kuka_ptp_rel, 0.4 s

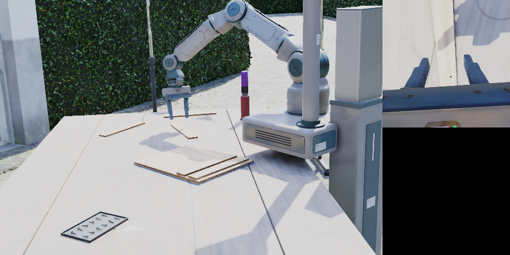R joints 4 58 29 78 -22 59 47, 617 154 57, -18 6 -98, 32 95 -1, 58. Torso joints 506. Base. Camera -1156 1461 574, 77 -59 -25, -62 -78 -4

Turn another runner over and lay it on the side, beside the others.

PTP_REL {A1 -0.96, A2 11.11, A3 -0.12, A4 -19.78, A5 1.03, A6 11.21, A7 -6.94}
